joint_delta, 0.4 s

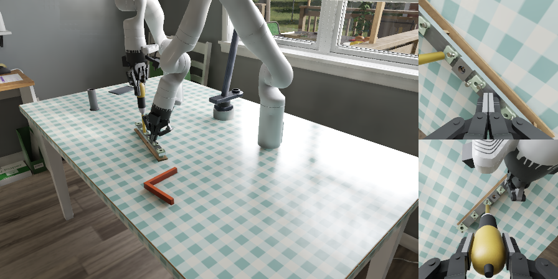R joints 16 30 -37 90 19 66 65, 416 -29 983, 1 1 -100, 85 53 1, 36. L joints 6 39 -32 122 61 11 63, 427 63 816, 18 -30 -94, -46 82 -35, 0. Camera 981 1032 1339, -59 -68 -44, -76 65 -1

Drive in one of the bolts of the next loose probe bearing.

R498505501506500492500490 L527508537500516478481500
